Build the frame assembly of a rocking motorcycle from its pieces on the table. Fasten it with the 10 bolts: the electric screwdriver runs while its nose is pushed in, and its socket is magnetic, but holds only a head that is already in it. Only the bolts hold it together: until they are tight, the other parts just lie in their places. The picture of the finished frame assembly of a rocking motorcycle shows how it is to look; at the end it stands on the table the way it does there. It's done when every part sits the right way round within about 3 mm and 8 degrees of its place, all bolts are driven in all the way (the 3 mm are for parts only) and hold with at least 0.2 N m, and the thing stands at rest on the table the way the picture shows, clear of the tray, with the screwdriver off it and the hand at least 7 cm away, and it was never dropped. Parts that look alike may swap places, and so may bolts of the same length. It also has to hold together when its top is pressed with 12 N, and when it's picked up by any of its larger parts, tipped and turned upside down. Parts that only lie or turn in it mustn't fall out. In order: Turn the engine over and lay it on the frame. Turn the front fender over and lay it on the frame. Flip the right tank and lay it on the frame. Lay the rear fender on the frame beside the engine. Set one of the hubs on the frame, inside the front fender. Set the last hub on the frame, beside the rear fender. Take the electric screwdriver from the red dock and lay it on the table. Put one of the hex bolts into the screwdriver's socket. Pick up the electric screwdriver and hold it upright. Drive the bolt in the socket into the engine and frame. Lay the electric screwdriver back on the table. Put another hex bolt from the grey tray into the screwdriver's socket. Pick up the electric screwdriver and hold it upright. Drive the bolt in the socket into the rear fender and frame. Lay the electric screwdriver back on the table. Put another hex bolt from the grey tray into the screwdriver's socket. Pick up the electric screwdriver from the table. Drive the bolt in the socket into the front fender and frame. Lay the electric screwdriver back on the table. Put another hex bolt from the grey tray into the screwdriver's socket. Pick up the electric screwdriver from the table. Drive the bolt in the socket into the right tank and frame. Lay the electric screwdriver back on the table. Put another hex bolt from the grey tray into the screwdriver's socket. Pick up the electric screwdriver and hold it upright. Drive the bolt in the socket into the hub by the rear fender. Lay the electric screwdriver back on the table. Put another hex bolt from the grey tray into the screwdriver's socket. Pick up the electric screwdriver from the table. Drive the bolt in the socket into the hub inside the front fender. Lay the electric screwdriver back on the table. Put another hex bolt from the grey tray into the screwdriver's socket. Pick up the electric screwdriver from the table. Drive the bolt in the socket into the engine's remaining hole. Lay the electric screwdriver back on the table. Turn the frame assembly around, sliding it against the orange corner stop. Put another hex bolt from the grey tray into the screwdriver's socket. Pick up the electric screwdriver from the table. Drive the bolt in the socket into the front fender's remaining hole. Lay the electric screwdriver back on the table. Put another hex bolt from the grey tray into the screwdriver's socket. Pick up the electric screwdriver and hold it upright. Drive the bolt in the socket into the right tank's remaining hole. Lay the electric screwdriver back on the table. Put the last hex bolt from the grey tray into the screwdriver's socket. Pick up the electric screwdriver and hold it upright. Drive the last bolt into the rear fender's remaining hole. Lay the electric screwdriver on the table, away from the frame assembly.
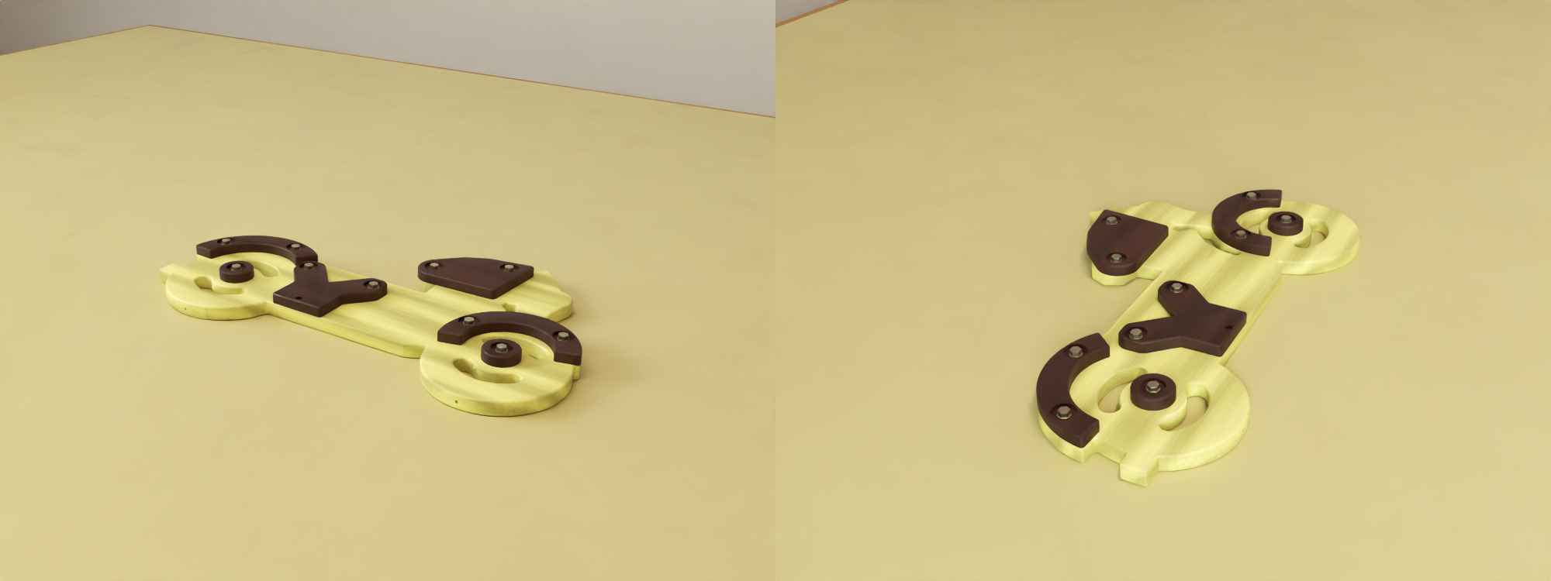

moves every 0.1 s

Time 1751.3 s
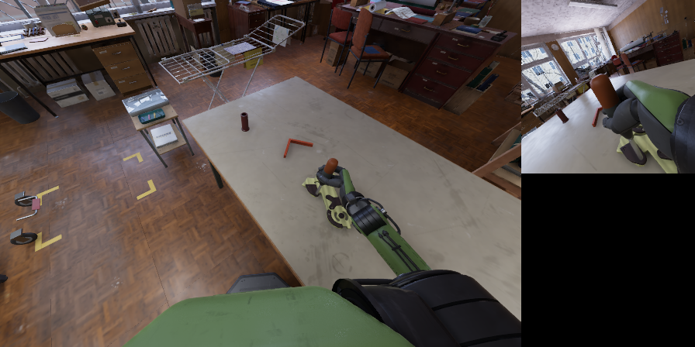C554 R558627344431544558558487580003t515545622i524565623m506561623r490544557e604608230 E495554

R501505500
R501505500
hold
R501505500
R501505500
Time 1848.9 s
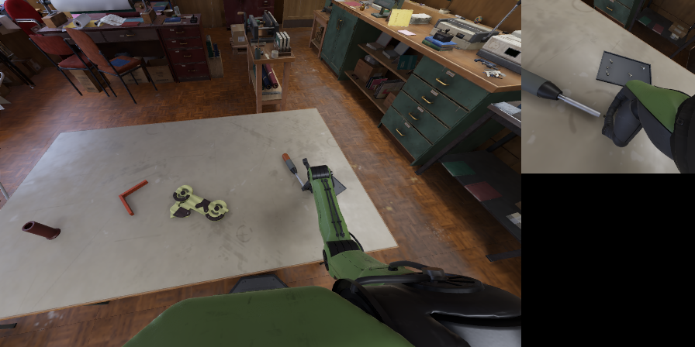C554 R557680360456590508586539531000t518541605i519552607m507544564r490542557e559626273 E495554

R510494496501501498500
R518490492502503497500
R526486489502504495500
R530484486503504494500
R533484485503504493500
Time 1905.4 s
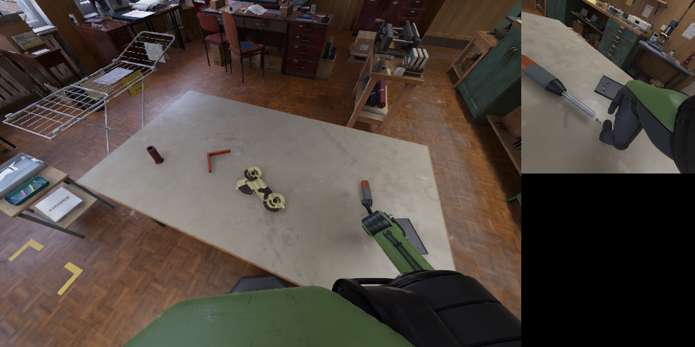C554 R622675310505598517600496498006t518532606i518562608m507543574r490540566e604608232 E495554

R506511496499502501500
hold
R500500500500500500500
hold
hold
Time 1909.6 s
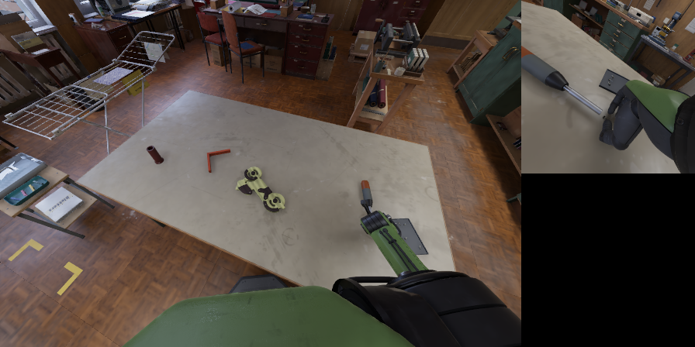C554 R622681312502599516600499497006t518532606i518562608m507543574r490540566e600612234 E495554

R500507501
R500504500
hold
R500502500500500500500
Rt500503501i500497501
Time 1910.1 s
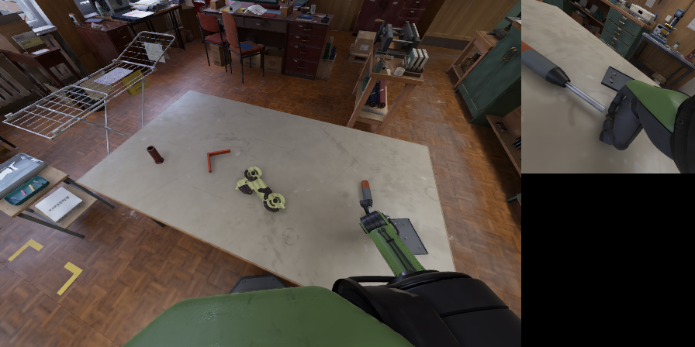C554 R622684313500599516600500497006t518532606i518563607m507543574r490540566e599614235 E495554

Rt500502500i500498500m500500499r500500499
Rt500504499i500496499m500500497r500500497
Rt501506498i501495498
R501502499m500500497r500500497
Rm500500497r500500497
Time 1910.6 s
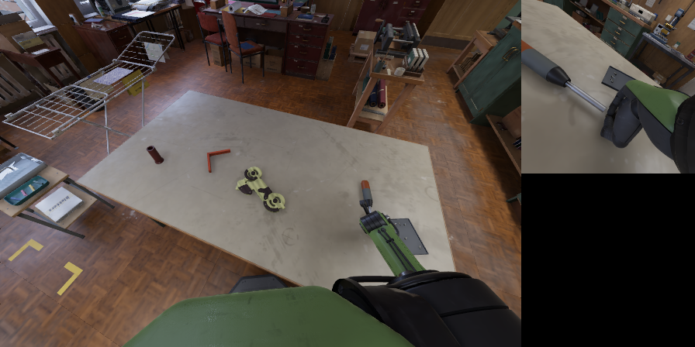C554 R622684313500599516600501497000t518539604i519556605m507543571r490540563e599614235 E495554

Rt500502499i500498499m500500497
Rt500502500i500498500m500500497r500500497
Ri500498500m500500497
Rt500503500i500497500m500500497r500501497
Rt500503499m500500497r500501497
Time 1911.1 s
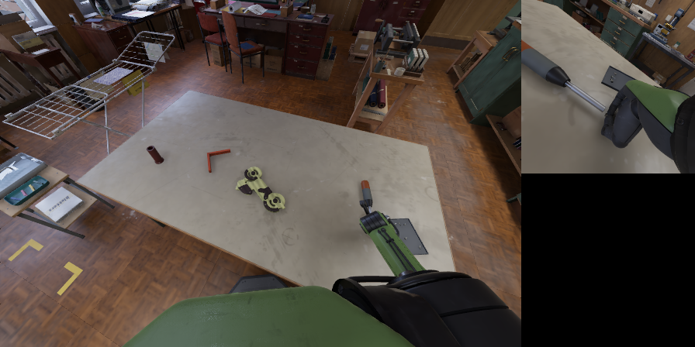C554 R622684312500599516600501497000t518540604i519555606m507543566r490541558e599614235 E495554

Rt500504499m500500497
Ri501497499m500501498r500501498
hold
Ri501496499m500501499r500501499
Rt500501500i500499500m500501500r500501500
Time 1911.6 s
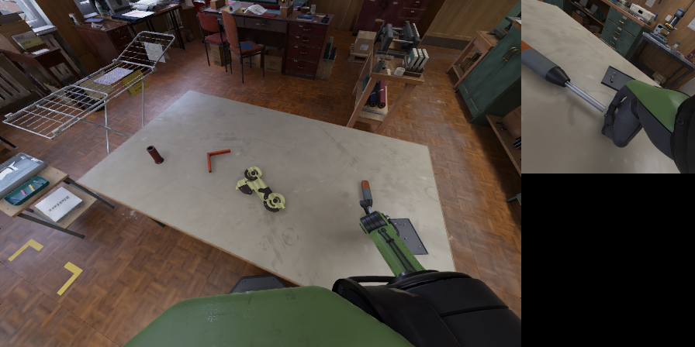C554 R622684312500599516600501497000t518541604i520554606m507545563r490543556e599614235 E495554

R500500500m500500502r500500502
R500496500
R500491500500500499500i500498499
R500483500500499497500t500502499i500497499
R500478500500499497500m500500499r500500499
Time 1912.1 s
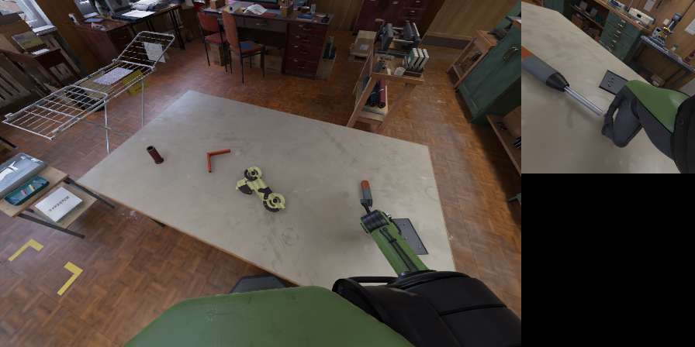C554 R622679312503599516600498497000t518541605i519554606m507544565r490542558e601612234 E495554

R500477500500498496500
R499480500500497497500t500503499
R499487500500498498500
hold
hold
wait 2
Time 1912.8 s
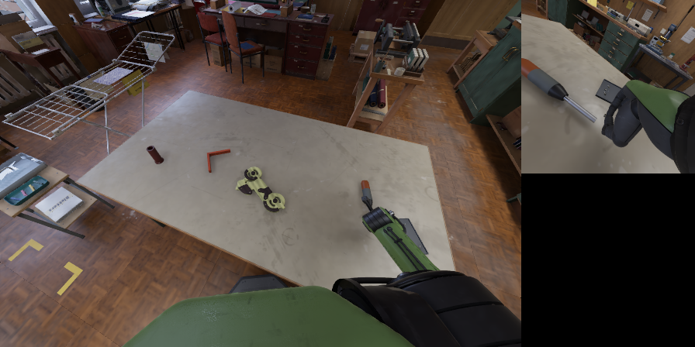C554 R622672312506598516600494500000t518541605i519554607m507544564r490542557e605608233 E495554

hold
hold
hold
hold
hold
hold
hold
hold
hold
hold
hold
hold
hold
hold
hold
hold
hold
hold
hold
hold
hold
hold
hold
Ri500498499
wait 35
B500500499
R502500498 B500500492
R505501492500502499500 B500500478
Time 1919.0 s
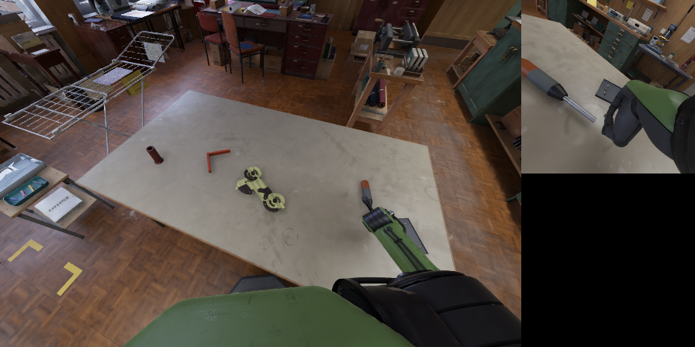C554 R623672312506598516600494500000t518541605i519554607m507544564r490542557e605608233 E495554

R511502483500504498500 B500500462
R515503475501506497500 B500500448
R516504472501506497500 B500500438
R513504475501506497500 B500500430
R510503480500505498500 B500500426
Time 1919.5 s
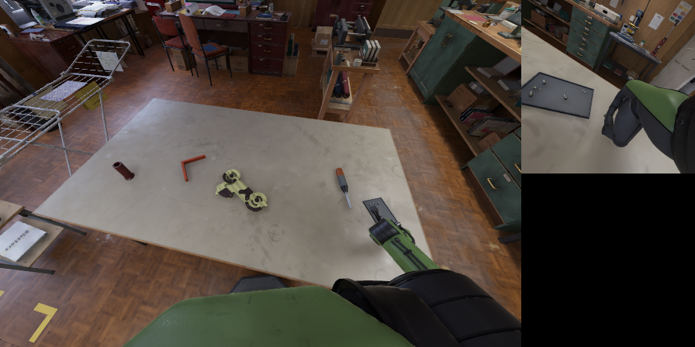C554 R629674301512598516599489491000t518541605i519554607m507544564r490542557e609603228 E495554

R507501485500503498500 B500500425
R504500492 B500500428
R500499500 B500500435
R496499509500499501500 B500500445
R491498516499497501500 B500500458
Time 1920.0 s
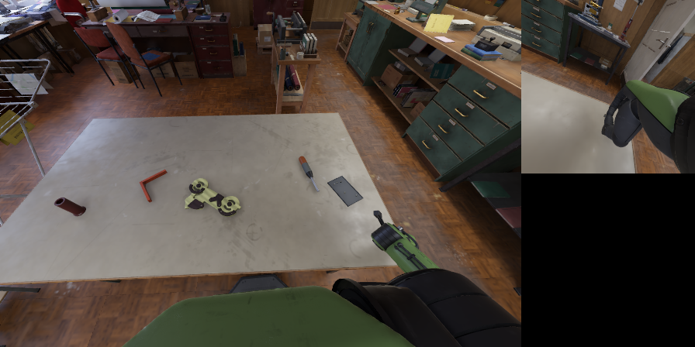C554 R631674298513598516599489489000t518541605i519554607m507544564r490542557e610601227 E495554

R488496522499495502500 B500500473
R485495527499494502500 B500500489
R484496528499494503500
R486496523500495503500
R491497514500496502500
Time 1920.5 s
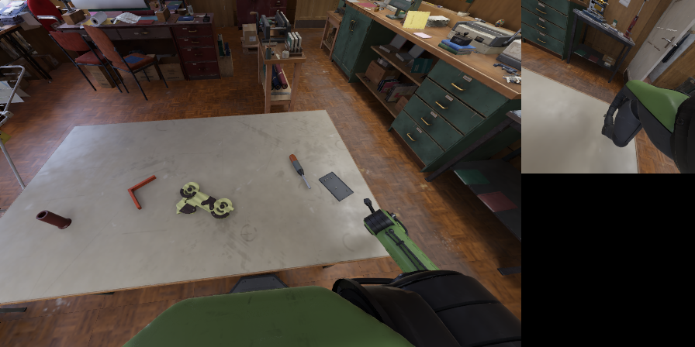C554 R624673310507598516600493498000t518541605i519554607m507544564r490542557e605608232 E495554

R495499506
R498500502
hold
hold
hold
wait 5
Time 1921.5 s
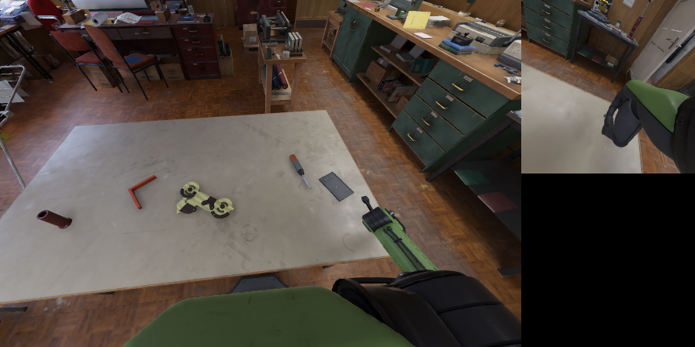C554 R622672312506599516600494500000t518541605i519554607m507544564r490542557e605608233 E495554

R498500502
R491500508499498502500
R483500515499496503500
R474500521499495505500
R468500526500494507500
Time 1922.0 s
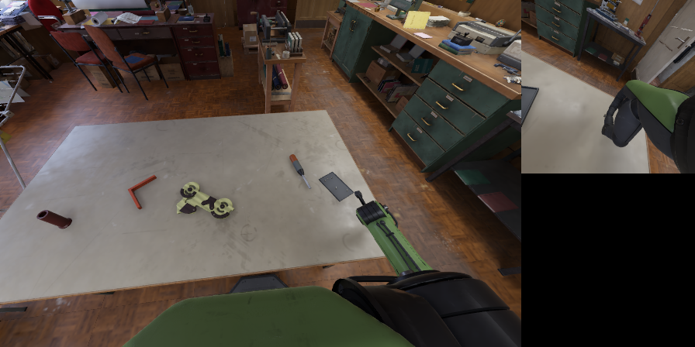C554 R616672317501599515600498505000t518541605i519554607m507544564r490542557e600613237 E495554

R464500529500492507500
R464500529500492507500
R463499530501492508500
R461499530502492508500t501503499
R461499529502492508500
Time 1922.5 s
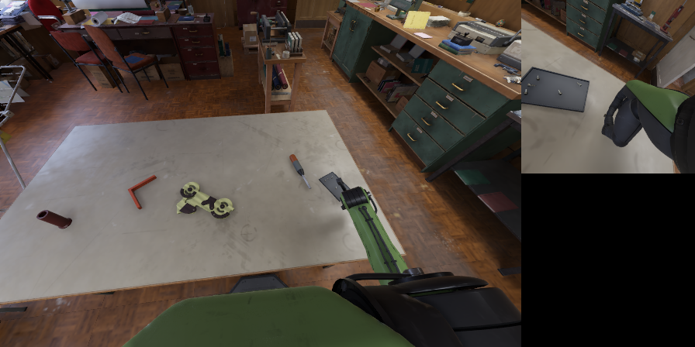C554 R594672334484598515597513520000t518541606i519554607m507544564r490542557e588621247 E495554

R461499529501493508500
R461498529501493508500
R460499528501492508500
R460504528501492508500
R463510526500494508500
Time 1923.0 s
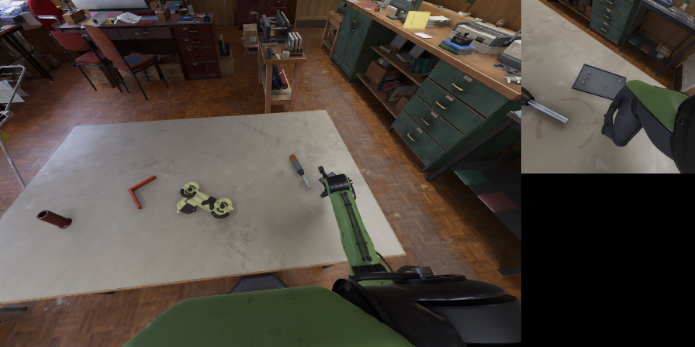C554 R574673349469594513591525533000t519542606i519554607m507544564r490542557e573627259 E495554

R468516523499495507500
R475518518498497506500
R483514514498498504500
R490508511
R496504506500500501500
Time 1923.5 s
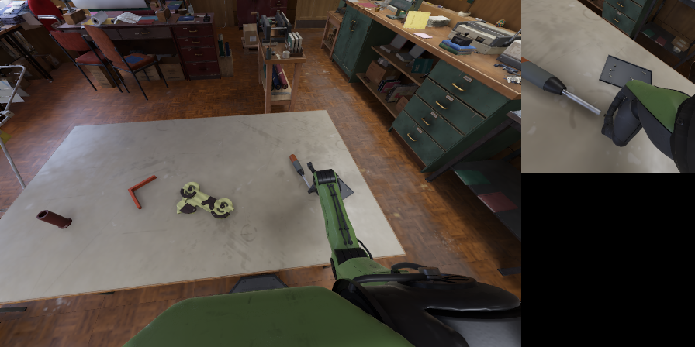C554 R564679356461592508587533536000t519542606i519554607m507544564r490542557e563627268 E495554

hold
R500500500
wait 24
Rt500503498
hold
hold
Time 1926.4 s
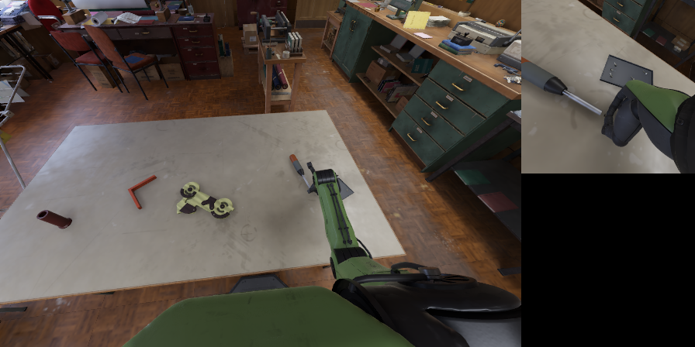C554 R563679357461592509587534536000t518542606i519554607m507544564r490542557e563627269 E495554

hold
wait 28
R499500502
R499500505i501497499
R499499505
R500499503500500500500
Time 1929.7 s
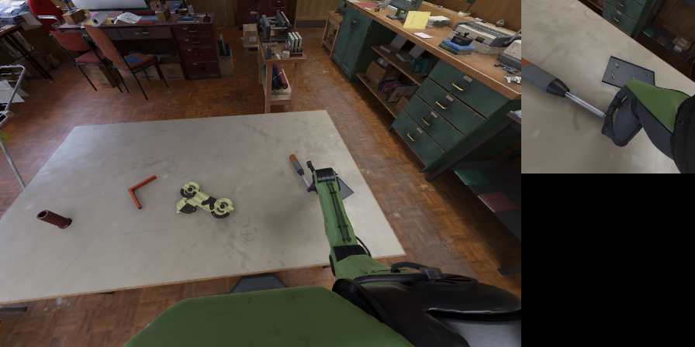C554 R563679358461592509587534536000t518542606i519554607m507544564r490542557e563626270 E495554

R500500502
R499500503
R499500503t500503498
R499499503
hold
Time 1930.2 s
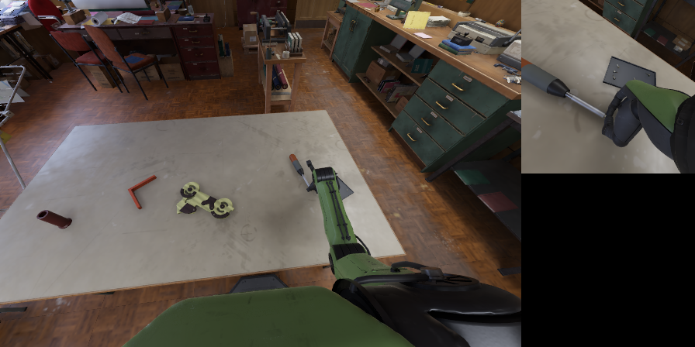C554 R563679359461592509587534536000t518541606i520554607m507544564r490542557e562626271 E495554

hold
hold
hold
hold
Rt501503498
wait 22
Rt502503498
hold
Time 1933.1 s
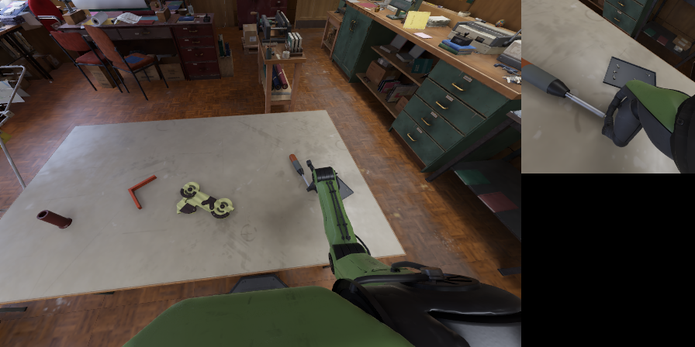C554 R563679359461592509587534536000t518541606i520554607m507544564r490542557e562626271 E495554

hold
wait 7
R500500500
R500500499501500500500
R500500498
R501499498
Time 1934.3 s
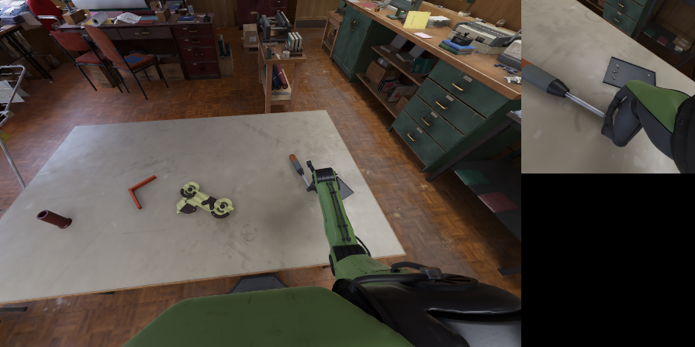C554 R563679359461591510587534536000t519541606i520554607m507544564r490542557e562626270 E495554

R501499497
R500500497501500500500
R500500498
hold
hold
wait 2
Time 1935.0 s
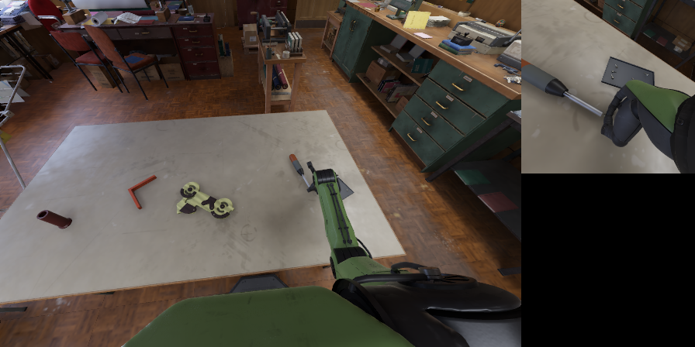C554 R563679358461591510587533536000t519541606i520554607m507544564r490542557e563627269 E495554

hold
hold
hold
hold
hold
hold
hold
hold
hold
hold
hold
hold
hold
hold
Rt500503498
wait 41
R500501501
R500502501
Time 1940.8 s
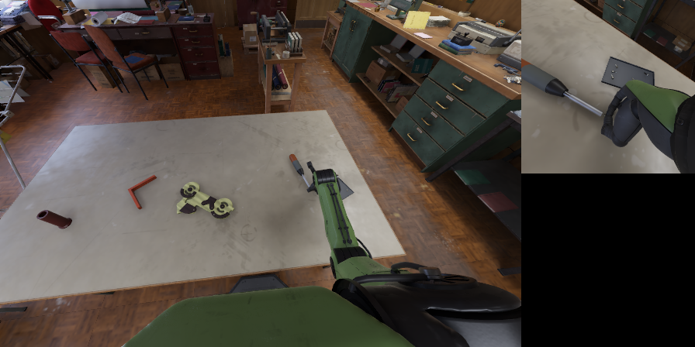C554 R563679358461591510587533536000t519541606i520554607m507544564r490542557e563626269 E495554

R499501502
R499500503
R499500503
hold
R499500502500499500500
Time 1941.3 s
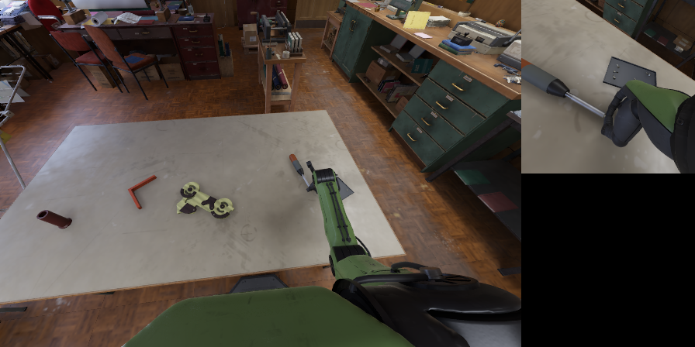C554 R563680359461591510587533536000t519541606i520554607m507544564r490542557e562626270 E495554

R499499504
hold
hold
hold
hold
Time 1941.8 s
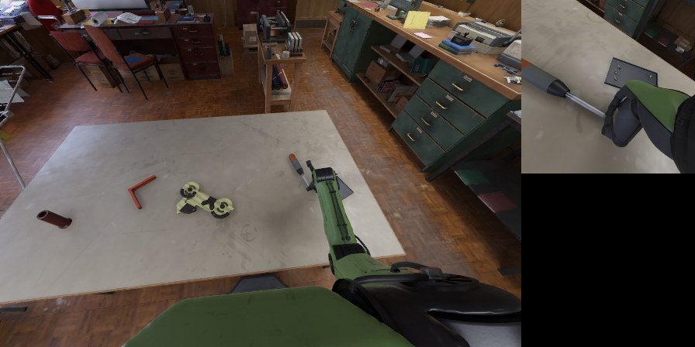C554 R563679360460591510587533537000t518541606i520554607m507544564r490542557e562626271 E495554

hold
hold
hold
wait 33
R500500500
R500500499501499500500
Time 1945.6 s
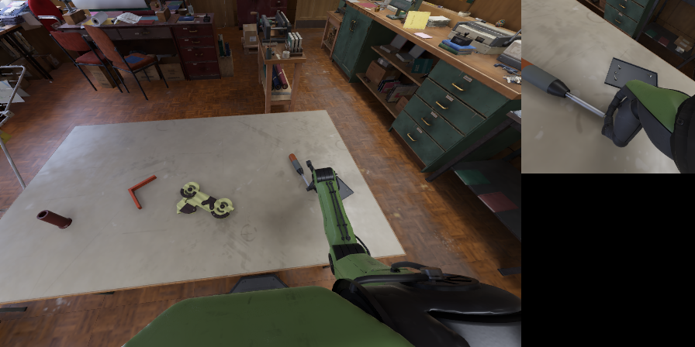C554 R563679360461591510587533537000t518541606i520554607m507544564r490542557e562626271 E495554

hold
R501500498501499500500
hold
R501500498501499500500
hold
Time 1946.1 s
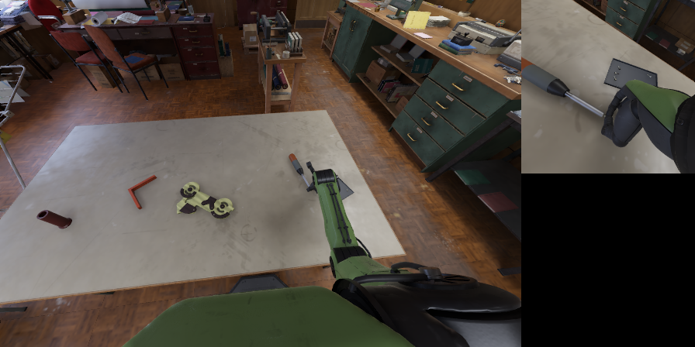C554 R563679359461591511586532539000t518541606i520554607m507544564r490542557e563626269 E495554

R500499498501499500500
hold
hold
hold
R501500500500500500500
hold
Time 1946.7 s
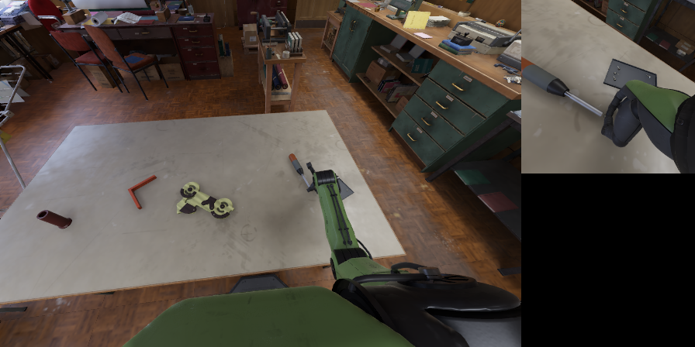C554 R563679359461591512586531540000t518541606i520554607m507544564r490542557e563627268 E495554

R500500499
hold
hold
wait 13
Rt501503499
hold
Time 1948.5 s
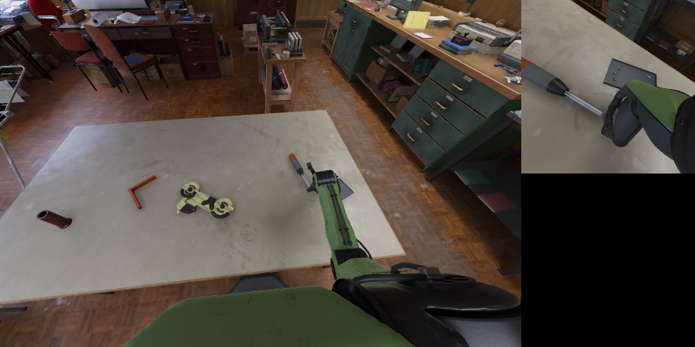C554 R563679358461591512586531540000t518541606i520554607m507544564r490542557e563627268 E495554

hold
Ri500497498
hold
hold
hold
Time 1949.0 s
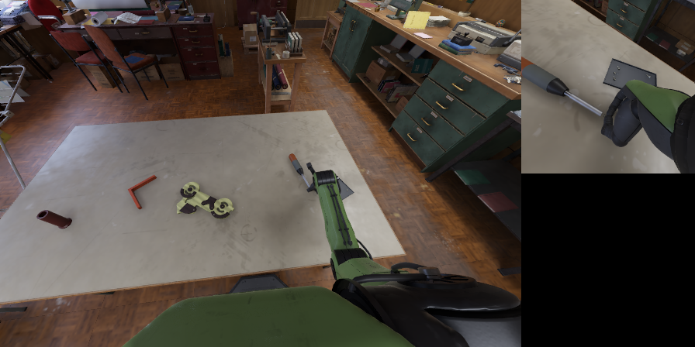C554 R563679358461591512586531540000t519541606i519554607m507544564r490542557e563627268 E495554

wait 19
Rt500503498
hold
hold
hold
hold
hold
hold
hold
hold
hold
hold
hold
hold
hold
hold
R500500500501499500500
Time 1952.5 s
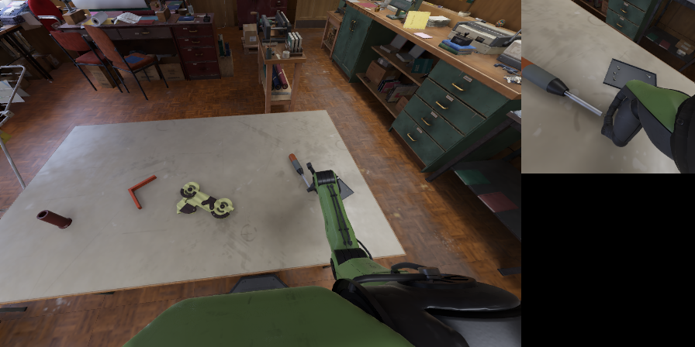C554 R563679358461591512586531540000t519541606i519554607m507544564r490542557e563627268 E495554

R500500501501498499500
R500500501501498499500
R500500501502498499500
hold
R500501500502498499500
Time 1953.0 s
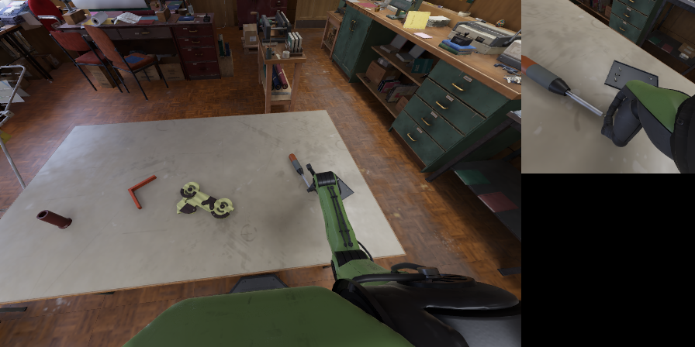C554 R563679359462592513585529544000t519541606i519554607m507544564r490542557e563627267 E495554

hold
R500501500501498499500
R499500501501498499500
R499500500502498499500
R499500500
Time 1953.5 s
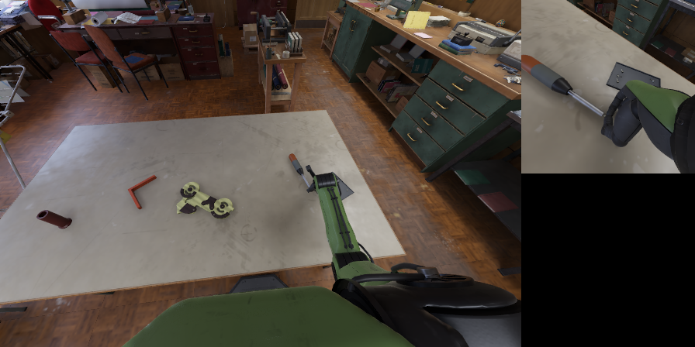C554 R563680359462592514584527548000t519541606i519554607m507544564r490542557e564627266 E495554

R500500500501499499500
R500500502501499500500
R499500503501499500500
R498500503
R498500503
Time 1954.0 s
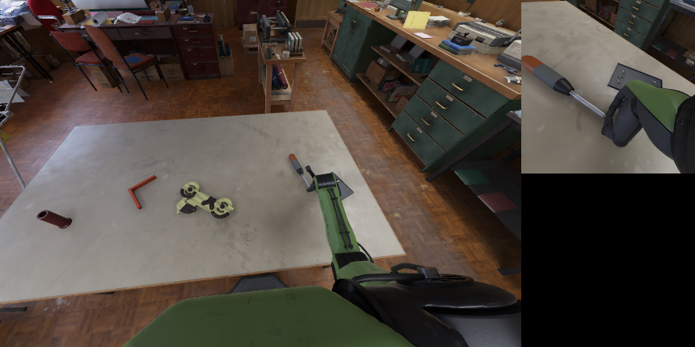C554 R563680360462592514583526549000t518541606i519554607m507544564r490542557e563627266 E495554

hold
hold
hold
hold
hold
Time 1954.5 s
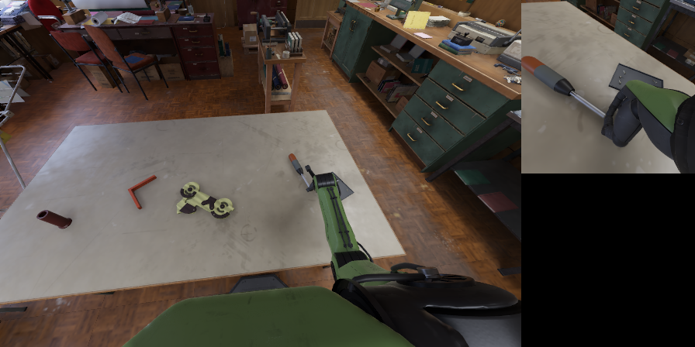C554 R563680360462591515583526549000t518541606i519554607m507544564r490542557e563627267 E495554

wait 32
Rt500503498
hold
hold
Rt500502499i500498499
Rt500501500i500499500
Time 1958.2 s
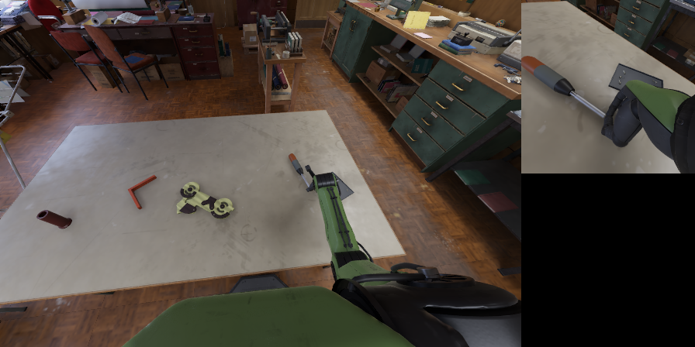C554 R563680360462591515583526549000t518541606i519554607m507544564r490542557e563627267 E495554

R500500501t500499500i500501500
Rt500497500i500503500
Rt500496500i499504500
R500500500t500493500i499507500m500500502r500499501
Ri499506500m500499505r500499505
